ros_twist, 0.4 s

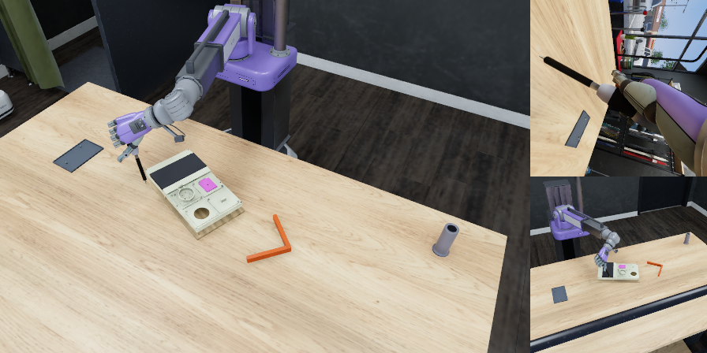R 773 65 203, -14 -78 -61, 97 -22 6, 0, tips 65 95 79, 21 42 85, 5 35 81, -11 33 77, -27 39 74. Base. Camera 1409 915 1021, -62 -34 -71, -49 87 1

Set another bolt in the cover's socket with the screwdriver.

twist: {linear: {x: 0.001, y: 0.212, z: 0.039}, angular: {x: -0.46, y: 0.15, z: 0.49}}
gripper: {position: 0.000}
thumb: {thumb_x: 0.000, thumb_y: 0.000, thumb_z: 0.000}
index: {index_x: 0.000, index_y: 0.000, index_z: 0.000}
middle: {middle_x: 0.000, middle_y: 0.000, middle_z: 0.000}
ring: {ring_x: 0.000, ring_y: 0.000, ring_z: 0.000}
little: {little_x: 0.000, little_y: 0.000, little_z: 0.000}
cmd_vel: {linear: {x: 0.000, y: 0.000}, angular: {z: 0.000}}
